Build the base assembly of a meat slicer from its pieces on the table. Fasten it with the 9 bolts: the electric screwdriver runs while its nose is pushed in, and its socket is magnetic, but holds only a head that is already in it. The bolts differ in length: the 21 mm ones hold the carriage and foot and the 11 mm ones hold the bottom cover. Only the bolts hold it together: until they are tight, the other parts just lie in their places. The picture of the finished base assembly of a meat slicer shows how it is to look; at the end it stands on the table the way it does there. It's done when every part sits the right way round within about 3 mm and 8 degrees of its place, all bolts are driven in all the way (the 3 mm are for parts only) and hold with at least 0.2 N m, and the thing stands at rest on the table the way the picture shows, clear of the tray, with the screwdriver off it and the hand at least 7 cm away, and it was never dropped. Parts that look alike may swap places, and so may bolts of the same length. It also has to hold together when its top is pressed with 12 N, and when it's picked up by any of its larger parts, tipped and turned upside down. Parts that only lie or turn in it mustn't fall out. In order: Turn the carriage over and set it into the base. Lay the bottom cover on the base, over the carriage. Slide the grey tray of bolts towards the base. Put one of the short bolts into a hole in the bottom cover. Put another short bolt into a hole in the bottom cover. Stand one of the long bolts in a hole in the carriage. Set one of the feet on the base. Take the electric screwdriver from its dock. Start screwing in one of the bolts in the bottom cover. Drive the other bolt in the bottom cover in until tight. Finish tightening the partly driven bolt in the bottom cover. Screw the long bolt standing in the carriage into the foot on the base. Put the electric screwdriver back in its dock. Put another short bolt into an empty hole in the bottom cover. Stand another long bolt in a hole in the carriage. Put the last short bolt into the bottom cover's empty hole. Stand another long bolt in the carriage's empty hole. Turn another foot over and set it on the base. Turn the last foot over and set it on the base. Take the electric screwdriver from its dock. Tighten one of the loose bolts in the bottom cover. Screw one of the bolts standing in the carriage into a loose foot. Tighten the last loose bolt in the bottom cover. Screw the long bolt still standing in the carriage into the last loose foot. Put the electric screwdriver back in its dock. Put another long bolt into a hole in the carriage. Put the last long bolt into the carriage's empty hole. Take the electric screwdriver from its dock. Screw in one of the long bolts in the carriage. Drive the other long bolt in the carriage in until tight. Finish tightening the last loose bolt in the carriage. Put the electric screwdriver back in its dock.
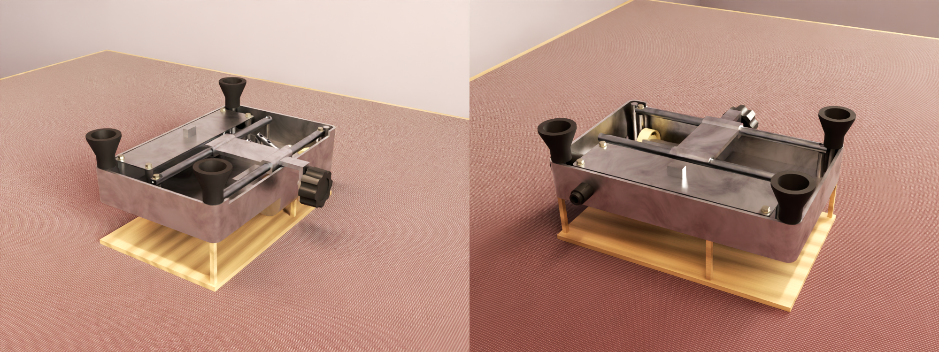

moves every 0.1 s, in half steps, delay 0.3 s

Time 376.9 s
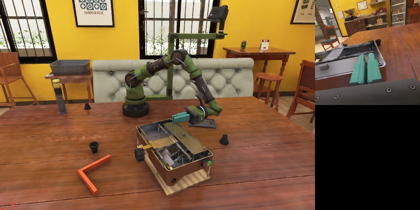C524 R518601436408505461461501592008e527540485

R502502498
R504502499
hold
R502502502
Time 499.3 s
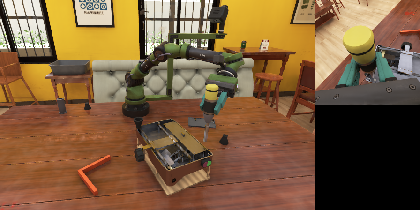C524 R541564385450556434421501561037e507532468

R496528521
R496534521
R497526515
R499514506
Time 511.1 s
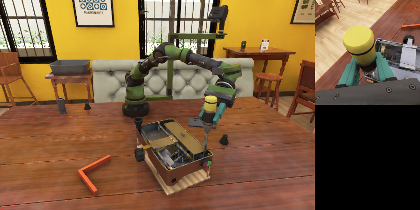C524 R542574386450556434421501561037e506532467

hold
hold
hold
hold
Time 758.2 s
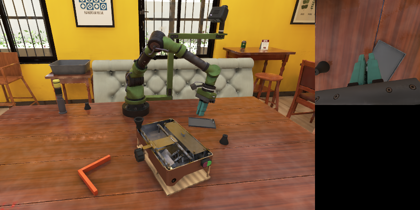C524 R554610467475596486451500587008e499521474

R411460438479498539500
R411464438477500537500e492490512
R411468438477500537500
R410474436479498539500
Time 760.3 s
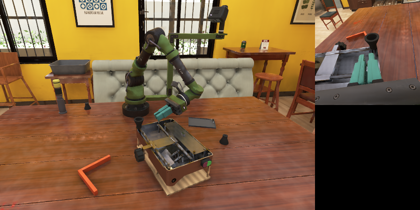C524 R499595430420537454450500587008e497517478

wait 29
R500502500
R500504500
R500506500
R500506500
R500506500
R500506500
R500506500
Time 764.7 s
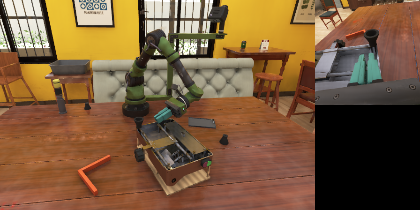C524 R499598430420537454450500587008e498519476

R509500504486500525500
R507500503489500516500
hold
hold
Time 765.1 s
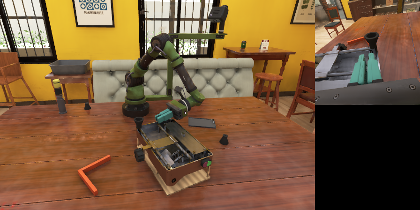C524 R500598431416522451450500587008e504522476

R500500500500500500500
hold
hold
hold
hold
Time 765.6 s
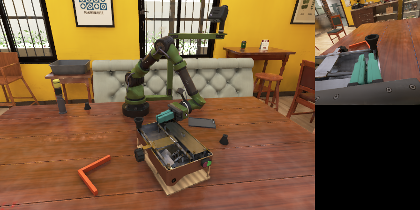C524 R501598431415516451450501587008e508525476

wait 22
R500502502498500502500
R500506502
R502508502498500502500
R502506502
R500504502500500502500
R500502502
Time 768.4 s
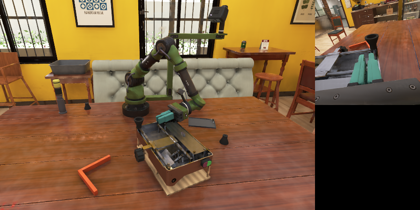C524 R501599431414515450450501587008e509526476

hold
hold
hold
hold
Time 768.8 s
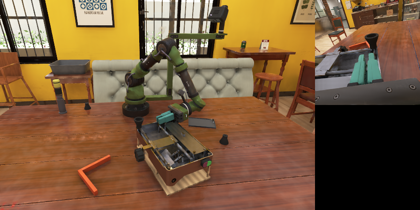C524 R501600431414514450450501587008e510527476

hold
hold
hold
hold
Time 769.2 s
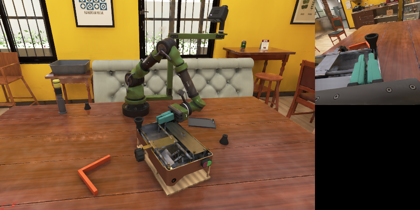C524 R501600431414514450450501587008e510527476

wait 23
R500502502500500500514
R500502502500500500509
hold
hold
hold
hold
hold
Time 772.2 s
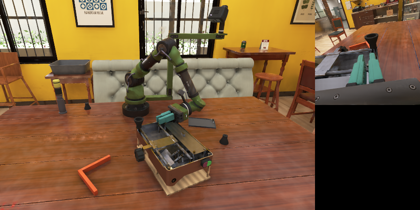C524 R501600431414513450450501587019e510527476

hold
hold
hold
hold
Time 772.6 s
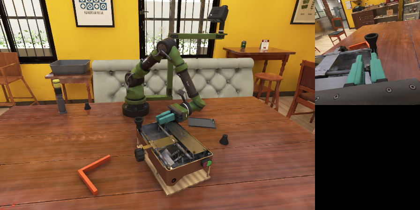C524 R501600431414514450450501587017e510527476

hold
hold
hold
hold
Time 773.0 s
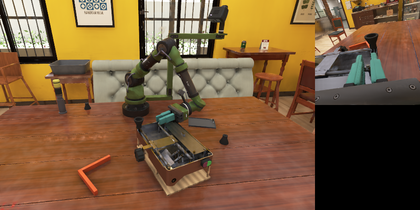C524 R501600431414514450450501587017e510527476

hold
hold
hold
hold
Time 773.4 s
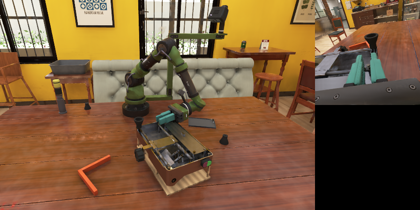C524 R501600431414514450450501587017e510527476

hold
hold
hold
hold
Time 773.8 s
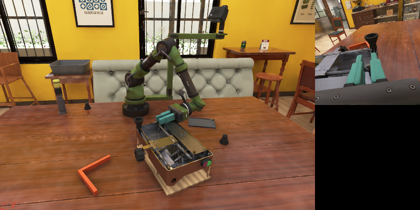C524 R501600431414514450450501587017e510527476

hold
hold
hold
hold
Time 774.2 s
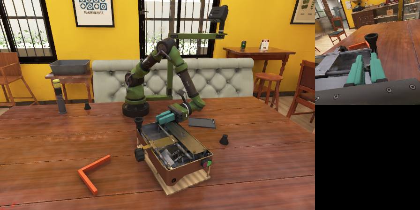C524 R501600431414514450450501587017e510527476

hold
hold
hold
hold
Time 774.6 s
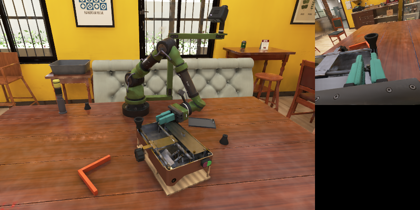C524 R501600431414514450450501587017e510527476

hold
hold
hold
hold
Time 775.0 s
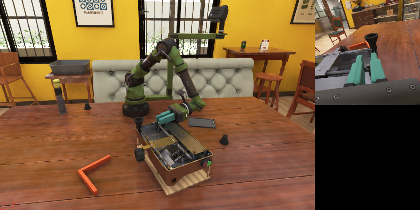C524 R501600431414514450450501587017e510527476

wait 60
R500498500
R500492500
R506486499504500497525
R518482501508500488500
R535482499514498477500
R557490499523496461500
R579502497533496447500
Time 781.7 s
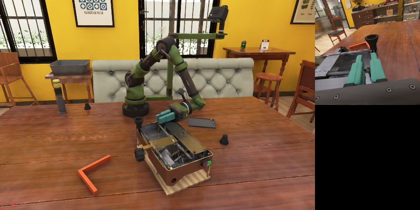C524 R502598431414515450450500587017e509526477

R595514496539496438500e451484479
R604524498542496433500
R610528501546494430500
R613530503548494430500
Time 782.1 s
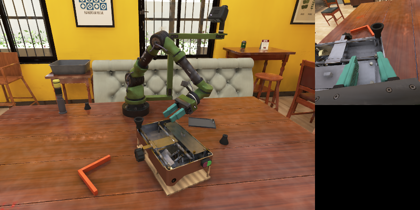C524 R514596431424546454448500585042e501519478

R615532502548494430500e462532440
R615532504548494432500
R615532506548494432500
R611532505546496434500
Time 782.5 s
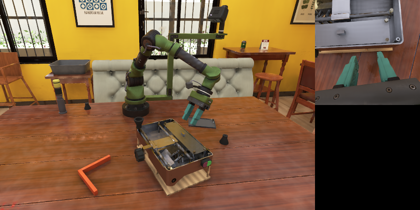C524 R538602431462589476445499583042e492520470

R598530503543496439500e476592429
R582526503537496450500
R558520503528498464500
R535514503516500479500
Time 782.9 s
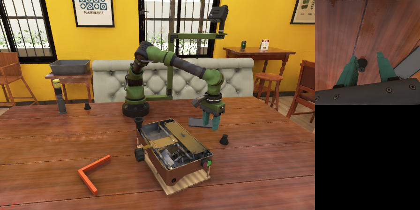C524 R563608432512599510441499581042e486533456

R515508501506500491500
hold
hold
hold
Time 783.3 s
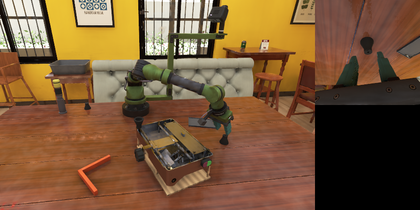C524 R576612432539587530440500580042e484548447

hold
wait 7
R502502502
R505510505
R510520510
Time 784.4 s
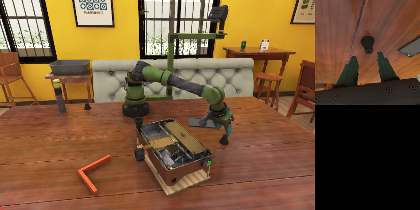C524 R577613432539587530439500580042e484549446

R513530514
R515536515
R515534515
R512526512
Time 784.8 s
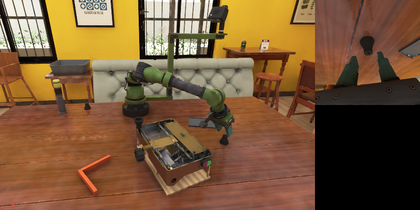C524 R578616434539587530439500580042e485550446

R507516507
R505510503
hold
hold
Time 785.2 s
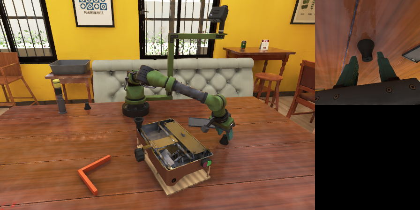C524 R581623437539587530439500579042e488553446

R500500500502500500497
R500500500502500500496
R500500500500500500508
hold
